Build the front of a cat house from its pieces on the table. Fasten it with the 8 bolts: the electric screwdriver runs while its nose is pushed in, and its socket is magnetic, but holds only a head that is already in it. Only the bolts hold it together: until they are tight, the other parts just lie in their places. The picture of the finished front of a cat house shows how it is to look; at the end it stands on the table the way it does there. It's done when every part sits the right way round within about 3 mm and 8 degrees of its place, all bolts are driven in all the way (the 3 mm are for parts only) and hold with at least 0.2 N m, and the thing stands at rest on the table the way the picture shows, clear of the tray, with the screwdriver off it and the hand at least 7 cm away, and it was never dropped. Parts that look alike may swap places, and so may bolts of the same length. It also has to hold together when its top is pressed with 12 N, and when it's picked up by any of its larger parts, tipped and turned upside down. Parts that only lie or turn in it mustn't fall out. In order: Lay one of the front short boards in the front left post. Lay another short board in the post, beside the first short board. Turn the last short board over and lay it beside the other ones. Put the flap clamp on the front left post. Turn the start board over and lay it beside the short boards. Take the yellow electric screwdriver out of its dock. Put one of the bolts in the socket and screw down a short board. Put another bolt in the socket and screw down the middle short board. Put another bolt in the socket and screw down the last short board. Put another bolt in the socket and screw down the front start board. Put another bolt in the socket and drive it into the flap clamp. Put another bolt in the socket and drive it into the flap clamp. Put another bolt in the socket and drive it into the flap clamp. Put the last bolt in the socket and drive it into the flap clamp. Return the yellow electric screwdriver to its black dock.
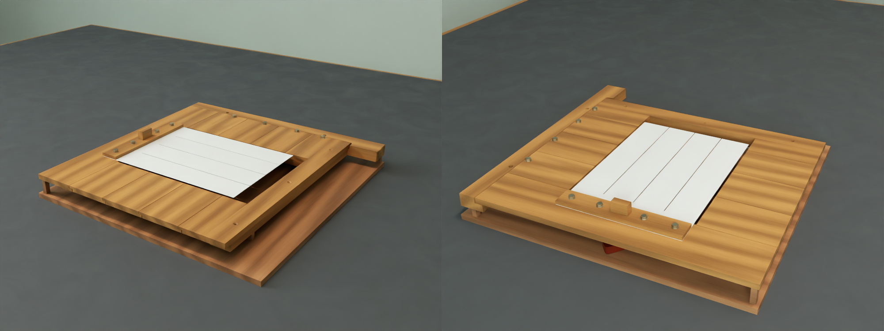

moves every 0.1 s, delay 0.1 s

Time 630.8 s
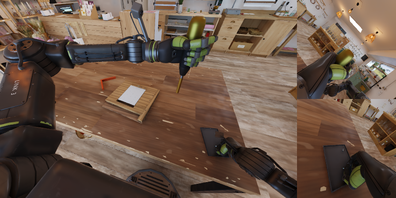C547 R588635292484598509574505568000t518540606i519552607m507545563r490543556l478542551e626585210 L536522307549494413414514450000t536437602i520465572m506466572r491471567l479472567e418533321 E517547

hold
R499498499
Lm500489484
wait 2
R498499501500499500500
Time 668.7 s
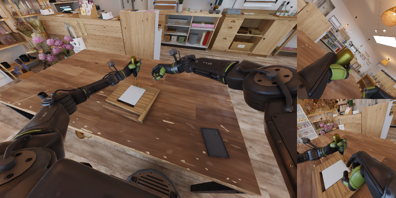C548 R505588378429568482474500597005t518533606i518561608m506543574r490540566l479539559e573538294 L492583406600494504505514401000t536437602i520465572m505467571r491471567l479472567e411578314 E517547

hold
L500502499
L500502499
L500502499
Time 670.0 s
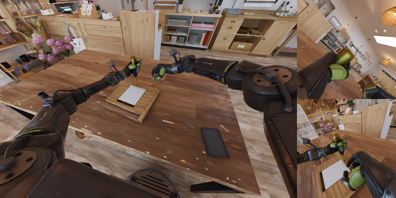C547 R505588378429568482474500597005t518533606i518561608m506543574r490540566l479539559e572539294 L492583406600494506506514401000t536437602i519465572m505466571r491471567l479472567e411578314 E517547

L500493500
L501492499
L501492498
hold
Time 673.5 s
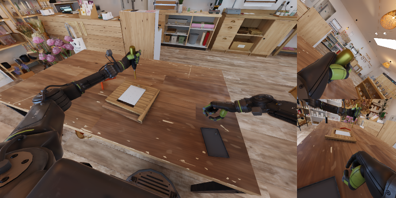C547 R583619325462590481431486571000t518537607i518557608m506543574r490540566l478539559e625548253 L491567407599494508509514401000t536437602i520465572m505466572r491471567l479472566e407572314 E517547

R532513475505499483500e511500471 Le501499501
R525514480504499486500
R518513486503499489500e505503487
R510513492501499493500
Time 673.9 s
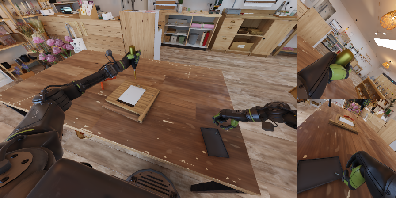C547 R596626316484598488427497569000t518537607i518557608m506543574r490540566l478539560e630547241 L491567407599493508509514401000t536437602i520465572m505466571r492471567l479472566e407572314 E517547

R504508497
R500504498 Lr498485488
hold
hold
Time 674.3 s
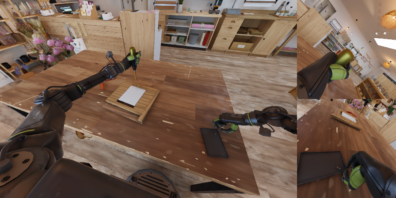C547 R598631314488598488427499568000t518537607i518557608m506543574r490540566l478539560e630550239 L492569407599494508509514401000t536437602i520465572m505466572r491471567l479472566e408573314 E517547

hold
hold
hold
hold
hold
hold
Ll500489481
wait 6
R499500499
R496503496499497499500 Li501492484
R492506494498493497500
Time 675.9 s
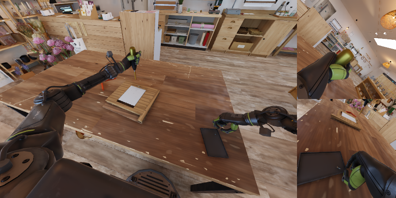C547 R598631315488598488427499568000t518537607i518557608m506543574r490540566l478539560e630550240 L492568407599494508509514401000t536437602i520465572m505466572r491471567l479472567e408573314 E517547

R491508493498491497500 Lr498486487l499489481
R491509494498491497500
R494508495499494498500
R498506497
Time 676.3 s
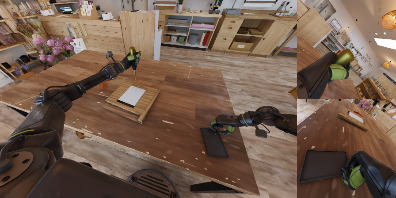C547 R595634312493598484420504559000t518537607i518557608m506543574r490540566l478539560e629550243 L492569407599494508509514401000t536437602i519465572m505466572r491471567l479472567e408573314 E517547

Lm501489484
hold
Li502492484
hold
Re501506498 Lm500489484
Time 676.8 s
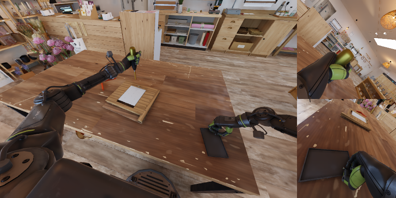C547 R595636312494598483419505558000t518537607i518557608m506543574r490540566l478539560e629551244 L492568407599494508509514401000t536437602i519465572m506466571r491471567l479472566e408573314 E517547

Lr498485488
R500500498
R500500499
hold
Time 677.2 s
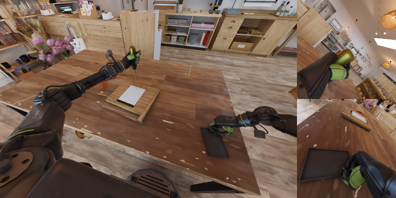C547 R595635312494598483419505558000t518537607i518557608m506543574r490540566l478539560e629551243 L492567407599494508509514401000t536437602i520465572m506466571r491471567l479472567e407573314 E517547

R499501499
hold
R500501499
Rt499500500 Lm500489484
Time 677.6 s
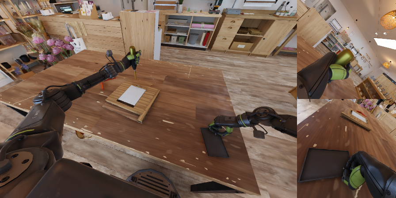C547 R595636312494598483419505558000t518537606i518557608m506543574r490540566l478539560e630551243 L492567407599494508509514401000t536437602i520465572m506466571r491471567l479472567e408573314 E517547

Rt499504500i500495500
Ll500489480
Ri501495500
Rt500498501i500499500
Rt500501499i500498498l501500499
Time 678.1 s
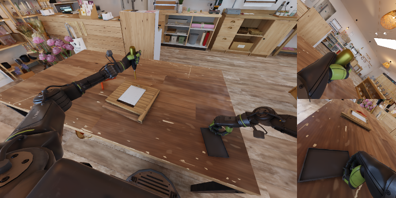C547 R595636312494598483419505558000t517540606i519553608m506543574r490540566l478539560e629552243 L492568407599494508509514401000t536437602i520465572m506466571r491471567l479472566e408573314 E517547

R500501499t501503497i501496497m500500497r500500497l501500497
Rt501504498i501495498
Rm500500497r500500497l501500497
Rt500504499m500500497r500500497l501500497
